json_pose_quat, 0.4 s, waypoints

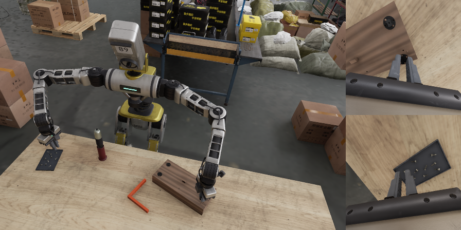R 362 -365 76, -4 4 -100, 98 -18 -5, 10. L 485 476 100, 0 0 -100, 88 48 0, 14. Base. Camera 1074 384 1077, -75 -11 -65, -20 98 7
{"right": {"position": [0.362, -0.365, 0.076], "rotation": [0.030, -0.767, -0.641, 0.003], "gripper": 0.010}, "left": {"position": [0.485, 0.476, 0.100], "rotation": [0.000, 0.508, 0.861, 0.000], "gripper": 0.014}, "base": [0.000, 0.000, 0.000]}

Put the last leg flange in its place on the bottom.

{"right": {"position": [0.354, -0.394, 0.039], "rotation": [-0.017, -0.784, -0.619, 0.028]}, "left": {"position": [0.486, 0.475, 0.098], "rotation": [0.002, 0.509, 0.861, 0.001], "gripper": 0.013}}
